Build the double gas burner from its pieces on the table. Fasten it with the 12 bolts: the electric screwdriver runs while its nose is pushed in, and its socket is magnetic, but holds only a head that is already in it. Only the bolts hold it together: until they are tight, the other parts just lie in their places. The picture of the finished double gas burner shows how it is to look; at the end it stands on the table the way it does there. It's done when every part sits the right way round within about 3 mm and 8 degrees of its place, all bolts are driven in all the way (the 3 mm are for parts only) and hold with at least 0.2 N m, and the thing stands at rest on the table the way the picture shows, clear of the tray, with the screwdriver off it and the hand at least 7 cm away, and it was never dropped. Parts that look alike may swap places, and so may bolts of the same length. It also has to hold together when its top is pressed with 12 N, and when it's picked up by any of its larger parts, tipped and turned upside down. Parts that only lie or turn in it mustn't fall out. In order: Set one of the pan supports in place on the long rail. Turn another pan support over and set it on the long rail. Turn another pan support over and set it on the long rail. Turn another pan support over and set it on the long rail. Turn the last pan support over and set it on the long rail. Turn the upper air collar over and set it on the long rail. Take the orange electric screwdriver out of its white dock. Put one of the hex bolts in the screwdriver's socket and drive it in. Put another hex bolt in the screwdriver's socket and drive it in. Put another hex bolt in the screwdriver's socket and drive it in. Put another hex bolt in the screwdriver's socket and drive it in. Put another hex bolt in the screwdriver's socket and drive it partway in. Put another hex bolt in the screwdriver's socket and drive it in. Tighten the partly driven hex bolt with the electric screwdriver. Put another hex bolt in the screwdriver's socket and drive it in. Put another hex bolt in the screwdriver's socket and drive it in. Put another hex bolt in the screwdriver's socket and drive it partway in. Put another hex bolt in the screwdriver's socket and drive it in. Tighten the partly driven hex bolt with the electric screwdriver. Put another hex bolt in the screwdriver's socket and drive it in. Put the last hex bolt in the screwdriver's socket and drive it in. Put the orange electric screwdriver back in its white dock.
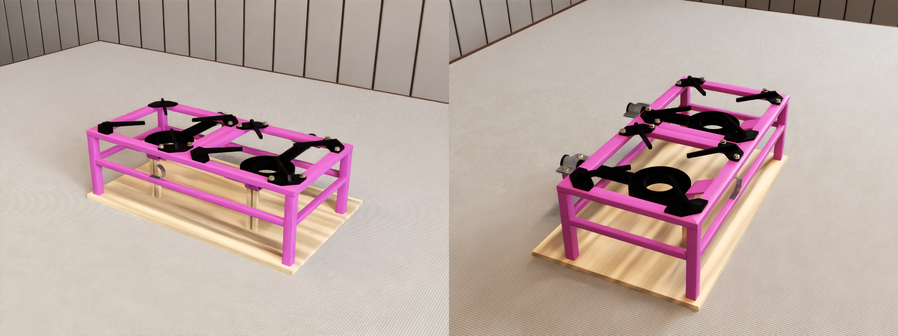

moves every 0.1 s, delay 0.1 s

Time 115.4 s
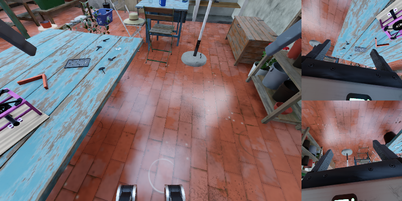C550 R578534316502590544400501502110e627518251 L423534318501590544400500502110e372518254 E500550

B570500500
B568500500
B566500500
B562500501
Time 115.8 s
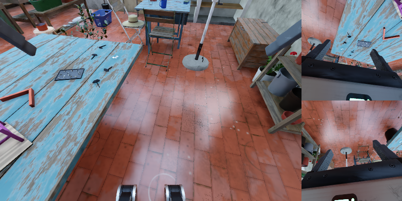C550 R580535312501590544400501501110e630519247 L425535312500590544400500500110e375518248 E500550

B557500501
B550500500
B543500500
B536500500
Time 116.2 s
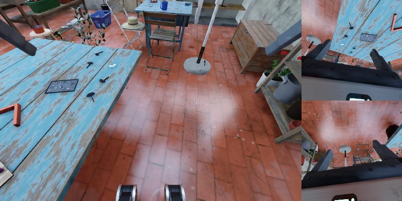C550 R577533315501590544400501500110e627516251 L422533315500590544400500500110e372516250 E500550

B528500500
B519500500
B509500500
L499500498 B503500502
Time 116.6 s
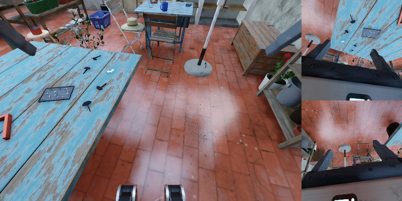C550 R578535312501590544400501501110e628518247 L423535312500590544400500501110e372518248 E500550

R498499500500499500500 L498500497 B502500508
R494500504500498500500 L495500495500498500500 B504500516
R491500508500497500500 L491500494500497500500 B507500523
R490500509500497500500 L489500492500497500500 B510500531
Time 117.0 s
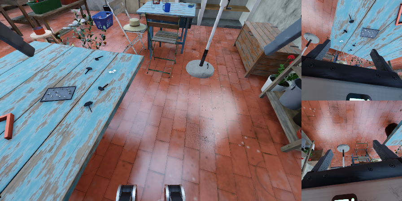C550 R575535314500590544400501498110e626518250 L420535310499590544400500498110e371519245 E500550

R489500509500497500500 L489500490500497500500 B512501538
R488500510500497500500 L490500490500496500500 B514501546
R489500509500497500500 L490500490500496500500 B516501552
R490500508500497500500 L491500491500497500500 B518501558
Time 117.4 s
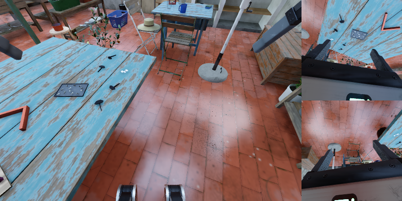C549 R568537321498590544400501493110e623517258 L414537310497590544400500493110e368525245 E500550

R491500507500497500500 L493501492500497500500 B519501563
R491500506500497500500 L493501492500497500500 B521501569
R491500506500497500500 L493500492500498500500 B522501573
R492500506500498500500 L493500493499498500500 B523502577
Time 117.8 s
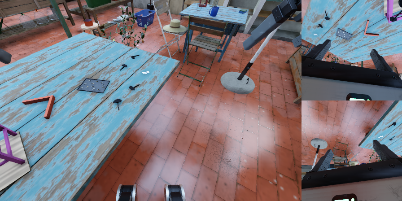C550 R567532322495590544401501486110e626511261 L414533299494590544401500486110e373522234 E500550

R493500505500498500500 L494500494499498500500 B524502580
R494500503 L495500495500498500500 B525502582
R496500503501499500500 L497500496 B525502583
R497499502501499500500 L498500497500499500500 B525502584
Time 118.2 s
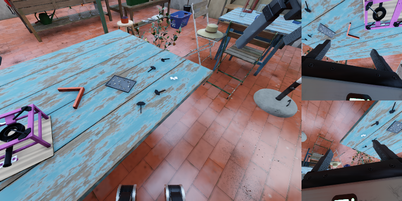C549 R565529325494590543401501485110e624506264 L412529300494590544401500485110e372521236 E500550

R497499501500499500500 L498500498 B525502585
B525502584
B525502583
R502500499 L501500501 B525501581
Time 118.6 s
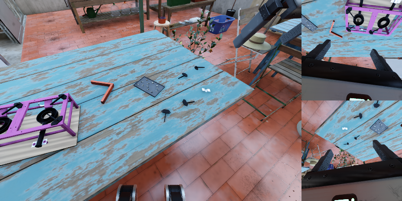C550 R558534330493590543402501482110e619511270 L406535302493590543402500482110e368527237 E500550

R503500499 L502500502 B524501578
R504500498500501500500 L503500504500501500500 B522502574
R504500496500502500500 L503500504 B521502570
R504499495 L503500505500502500500 B519501565
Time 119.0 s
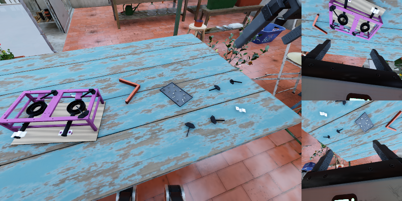C550 R562535326493590543401501483110e622511266 L409535300493590544401500483110e370526235 E500550

R507500495501502500500 L505500506500502500500 B518501560
R509500494500502500500 L507500507500502500500 B516501554
R508500494500503500500 L507500507500503500500 B515501548
R509500494500503500500 L508500508500503500500 B512500541
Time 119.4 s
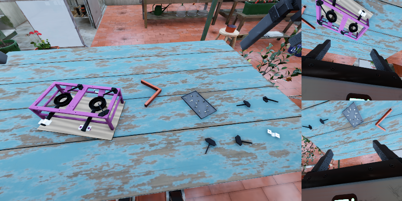C549 R567532321495590544401501488110e624510259 L413532302495590544401501488110e371522237 E500550

R510500493500503500500 L509500508500503500500 B510500533
R511500491500503500500 L510500509500503500500 B508500526
R511500491500503500500 L510500510500503500500 B506500518
R511500491500504500500 L510500510500504500500 B503500511
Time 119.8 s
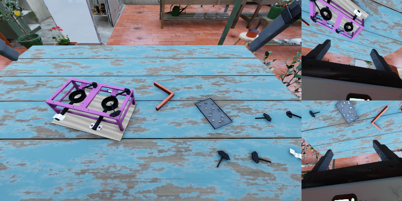C550 R565531316497590544400501492110e620512253 L411531303497590544400500492110e366519238 E500550

R512500491500504500500 L510499509500504500500
R510500491500503500500 L509499508500503500500
R507500494500502500500 L508500507500502500500
R505500496 L505500504
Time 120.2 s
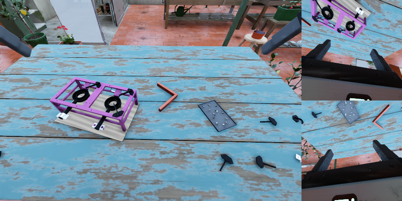C550 R571531311500590544400501498110e622514248 L416531308500590544400500498110e367516243 E500550

L502500502
hold
hold
hold
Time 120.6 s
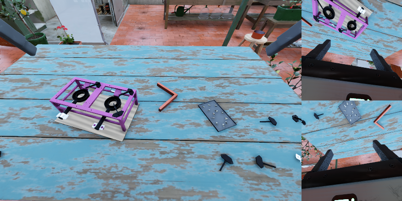C550 R572531310500590544400501499110e623515247 L417531309500590544400500499110e367515244 E500550

hold
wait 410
R501501500500501500460 L499501500
R505504500499503501460 L495504499498500500500
R511508501498506503460 L489508497497500500500
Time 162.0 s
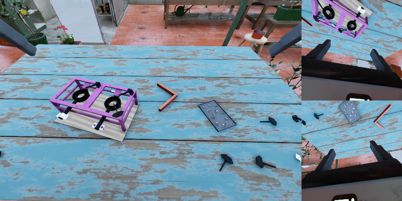C550 R572531310501590544400501500080e623515247 L417532309500590544400500499110e367515244 E500550

R519515502497512506460 L481514496494500500500
R527522503496517508460 L472520495492500500500
R534528504495521509489 L465525493490500500500
R538532504495524510500 L460528492489500500500
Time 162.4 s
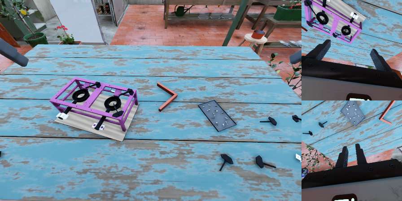C550 R582539311500592539402492520020e624520242 L407538307500594535400501499110e366519240 E500550

R540534504495526510500 L459529491488500500500
R540534503494527509500 L459530491487500501500
R540533503494527508500 L459529491487500501500
R540533504494526508500 L459528491488500500500
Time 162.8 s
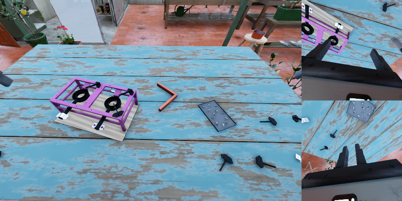C550 R599553313500595531419482556020e625526234 L390551303500599517400500499110e365526233 E500550

R540533504494526507500 L462525493490500500500
R540533504494527507500 L468521495492500501500
R539533504494527506500 L478515497494500501500
R539534504494527505500 L487509498496500501500
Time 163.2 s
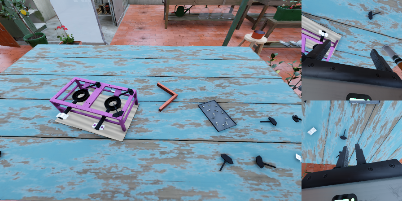C550 R616568315500598522450481584020e625528232 L375561300501600503400501499110e365527230 E500550

R539533504495527504500 L494504499
R540533504495527504500 L498501500
R541533504495528504500
R541533505494528503500
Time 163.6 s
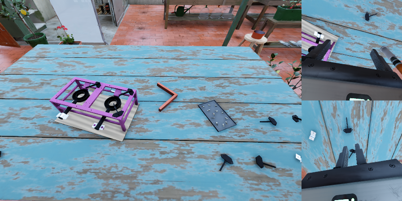C550 R633582316500599514488487598020e625527236 L372563300500600501400500499110e365527230 E500550

R540532505494527502500
R539532505495527502500e494496535
R536531505495526501500 Le500501501
R532528505496523500500e488505541
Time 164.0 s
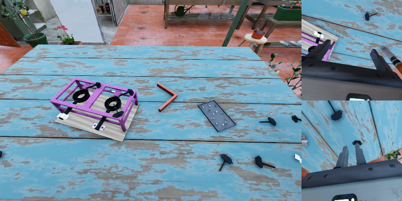C550 R650597318500600505529496596020e623527248 L372563300500600501400500499110e365527230 E500550

R524525504497517500500 Le500504502
R518519504498512500500e486511532
R510514502498507500500
R504505503
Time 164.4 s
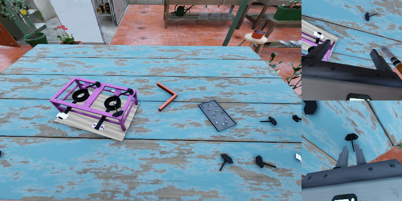C550 R660606319500600499551501586020e618531264 L372562300500600501400500499110e365527230 E500550

hold
R500501501
hold
hold
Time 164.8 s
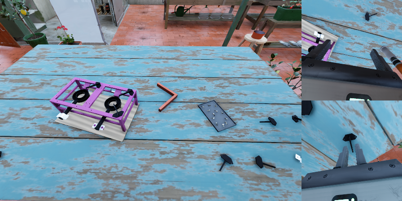C550 R660608320500600499552501586020e616532267 L372563300500600501400500499110e365528230 E500550

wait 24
R500503499
R500508498500501500500
R500513498
R500515498
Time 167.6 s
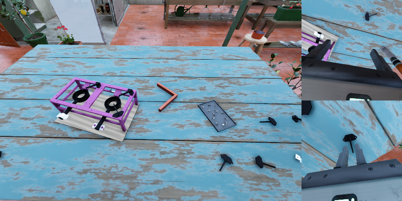C550 R660609319500600499552501585020e616533267 L372563300500600501400500499110e365528230 E500550

R500514499
R500510500
R500506500
R500502500500500500480
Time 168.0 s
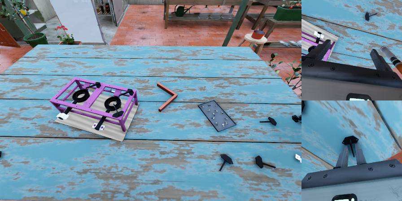C550 R660615319500600499552501585020e615537268 L372563300500600501400500499110e365528230 E500550

hold
hold
hold
hold
hold
